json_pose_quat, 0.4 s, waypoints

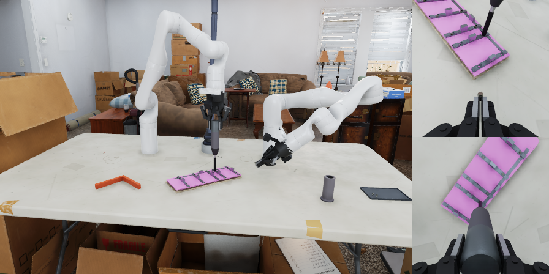R 325 60 234, 0 0 -100, -27 -96 0, 37. L 359 262 81, -20 -73 -65, -97 5 25, 2. Camera 1583 190 542, -95 -13 -28, -13 99 0
{"right": {"position": [0.325, 0.060, 0.234], "rotation": [0.001, 0.991, -0.134, -0.002], "gripper": 0.037}, "left": {"position": [0.359, 0.262, 0.081], "rotation": [0.369, 0.663, -0.622, 0.192], "gripper": 0.002}}

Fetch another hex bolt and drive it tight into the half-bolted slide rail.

{"right": {"position": [0.326, 0.060, 0.235], "gripper": 0.000}, "left": {"position": [0.346, 0.175, 0.074], "rotation": [0.353, 0.579, -0.692, 0.248], "gripper": 0.001}}
